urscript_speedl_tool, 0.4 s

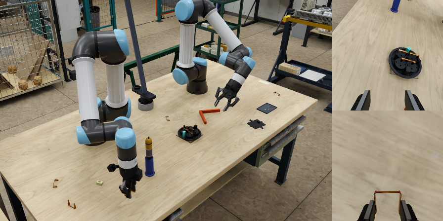R -148 1001 997, 2 100 0, 39 0 92, 34. L 304 906 1541, -53 74 -42, -77 -22 59, 49. Camera 1067, 0 52 85, 100 0 0

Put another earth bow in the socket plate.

speedl(in_tool([-0.113, 0.116, -0.084, -0.04, -0.25, -1.17]), a=5) # right
rq_move(164) # right
speedl(in_tool([0.117, -0.034, 0.061, -0.17, -0.23, -1.37]), a=5) # left
rq_move(109) # left
